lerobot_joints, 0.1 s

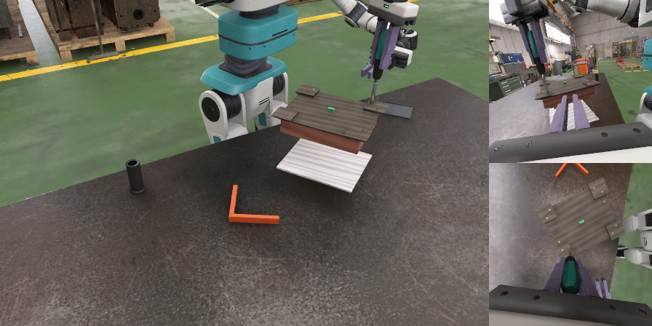R joints 111 7 -106 61 -67 93 160, 540 -57 323, -2 -6 -100, -94 33 0, 27. L joints 26 42 -35 90 -51 65 -85, 448 70 220, -1 -99 -14, -100 1 0, 13. Torso joints 405. Base. Camera 1045 -1125 802, -56 58 -59, 72 69 0
{"right_j1.pos": 111.2, "right_j2.pos": 7.1, "right_j3.pos": -106.0, "right_j4.pos": 60.9, "right_j5.pos": -66.8, "right_j6.pos": 92.9, "right_j7.pos": 159.9, "right_grip.pos": 21, "left_j1.pos": 26.4, "left_j2.pos": 41.6, "left_j3.pos": -34.8, "left_j4.pos": 89.7, "left_j5.pos": -51.4, "left_j6.pos": 65.4, "left_j7.pos": -84.8, "left_grip.pos": 10, "t1.pos": 404.9, "forward.pos": 0.0, "left.pos": 0.0, "turn_left.pos": 0.0}

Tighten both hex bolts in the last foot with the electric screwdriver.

{"right_j1.pos": 111.1, "right_j2.pos": 6.9, "right_j3.pos": -106.0, "right_j4.pos": 60.6, "right_j5.pos": -66.8, "right_j6.pos": 93.2, "right_j7.pos": 159.8, "right_grip.pos": 0, "left_j1.pos": 26.4, "left_j2.pos": 41.6, "left_j3.pos": -34.8, "left_j4.pos": 89.8, "left_j5.pos": -51.4, "left_j6.pos": 65.4, "left_j7.pos": -84.8, "left_grip.pos": 10, "t1.pos": 404.9, "forward.pos": 0.0, "left.pos": -0.1, "turn_left.pos": 0.0}
